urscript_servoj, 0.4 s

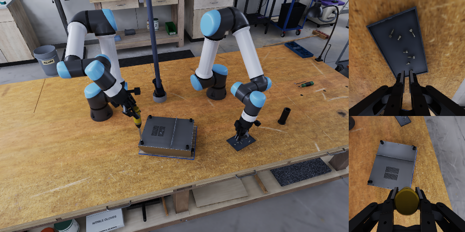R joints -3 -18 117 105 62 -80, 447 -189 304, 10 47 -87, 98 -20 1, 36. L joints -14 11 124 133 80 -104, 534 356 60, -1 -17 -99, 100 -1 -1, 9. Camera 1235 -185 999, -71 17 -69, 25 97 -2
servoj([-0.0461, -0.3118, 2.0451, 1.8262, 1.0738, -1.3952]) # right
rq_move(148) # right
servoj([-0.2399, 0.1968, 2.1690, 2.3262, 1.4029, -1.8199]) # left
rq_move(229) # left

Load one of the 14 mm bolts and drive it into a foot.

servoj([-0.0469, -0.3123, 2.0428, 1.8226, 1.0734, -1.3964]) # right
rq_move(177) # right
servoj([-0.1884, 0.2057, 2.1352, 2.2892, 1.4949, -2.1998]) # left
rq_move(227) # left
